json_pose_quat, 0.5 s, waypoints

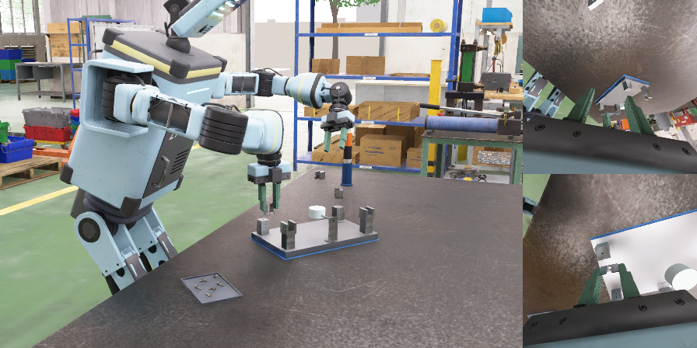R 382 -61 108, 0 3 -100, 72 69 2, 30. L 490 391 200, 0 -60 -80, 88 -38 28, 52. Base. Camera 786 -1574 558, -26 94 -22, 96 27 0
{"right": {"position": [0.382, -0.061, 0.108], "rotation": [0.005, -0.393, -0.919, -0.014], "gripper": 0.030}, "left": {"position": [0.490, 0.391, 0.200], "rotation": [0.269, 0.813, 0.490, -0.164], "gripper": 0.052}, "base": [0.000, 0.000, 0.000]}

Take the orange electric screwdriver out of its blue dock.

{"right": {"position": [0.378, -0.068, 0.095], "rotation": [-0.002, -0.377, -0.926, 0.002], "gripper": 0.000}, "left": {"position": [0.498, 0.510, 0.226], "rotation": [0.162, 0.895, 0.408, -0.074]}}
